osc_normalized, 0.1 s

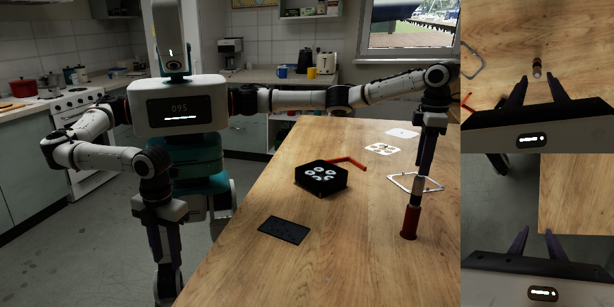R 531 -52 128, 0 0 -100, 59 81 0, 46. L 412 676 240, 0 0 -100, 87 -49 0, 52. Base. Camera 1150 45 650, -92 10 -39, 13 99 -5

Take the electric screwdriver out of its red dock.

[0.000, 0.000, 0.000, 0.000, 0.000, 0.000, 0.29, 0.000, 0.000, -0.019, 0.000, 0.000, 0.000, 0.19, 0.000, 0.000, 0.000]
